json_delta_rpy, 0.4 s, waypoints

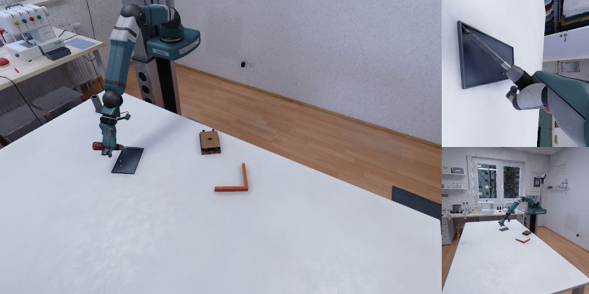R 197 -724 38, -41 -40 -82, 78 -61 -9, 0, tips 35 65 102, 20 40 65, 5 40 64. Base. Camera 942 -1101 780, -31 63 -71, 89 46 2

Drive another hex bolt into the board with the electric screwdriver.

{"arm": {"position": {"x": 8.3, "y": -1.9, "z": -1.3}, "rotation": {"roll": 1.2, "pitch": 0.9, "yaw": 1.8}, "thumb": {"thumb_x": -0.4, "thumb_y": 0.7, "thumb_z": -0.4}, "index": {"index_x": 1.4, "index_y": 8.9, "index_z": -6.2}, "middle": {"middle_x": 1.0, "middle_y": 4.0, "middle_z": -4.0}}, "base": {"forward": 0.2, "left": 0.0, "turn_left": 0.0}}
